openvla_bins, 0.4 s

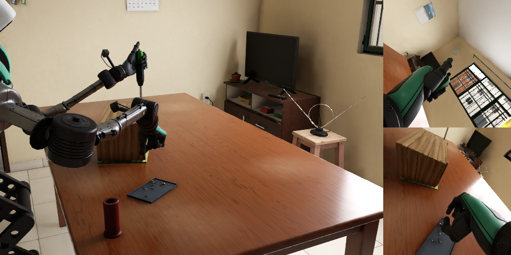R -152 90 1299, -16 93 34, 27 -29 92, 0, tips 17 36 106, 19 58 108, 6 43 74, -10 40 66, -21 39 59. L -174 -308 1683, 96 -27 1, 13 45 -88, 0, tips 68 -94 78, 21 -38 83, 6 -29 72, -11 -30 72, -29 -44 76. Base. Camera 582, 0 -95 -30

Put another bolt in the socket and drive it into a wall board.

143 182 105 129 93 119 0 128 128 128 128 128 128 128 128 128 128 128 128 128 128 128 128 128 128 128 128 128 0 128 128 128 128 128 128 128 128 128 128 128 128 128 128 128 128 128 128
